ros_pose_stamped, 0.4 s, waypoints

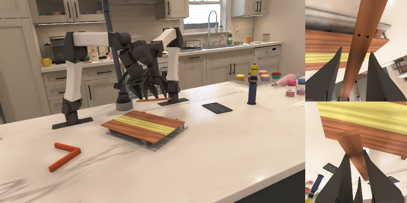R 381 -20 163, 3 40 -91, -70 -65 -31, 22. L 272 117 116, 53 -14 -84, 69 65 33, 41. Camera 1169 -317 412, -88 38 -30, 41 91 -7
right_pose: {position: {x: 0.3806, y: -0.0195, z: 0.1635}, orientation: {x: -0.905, y: 0.372, z: 0.064, w: 0.197}}
right_gripper: {position: 0.0223}
left_pose: {position: {x: 0.2724, y: 0.1167, z: 0.1156}, orientation: {x: 0.417, y: 0.863, z: 0.053, w: 0.281}}
left_gripper: {position: 0.0411}

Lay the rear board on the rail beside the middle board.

right_pose: {position: {x: 0.3806, y: -0.0197, z: 0.1634}, orientation: {x: -0.905, y: 0.372, z: 0.064, w: 0.197}}
right_gripper: {position: 0.0128}
left_pose: {position: {x: 0.2724, y: 0.1166, z: 0.1157}, orientation: {x: 0.414, y: 0.863, z: 0.050, w: 0.284}}
left_gripper: {position: 0.0129}
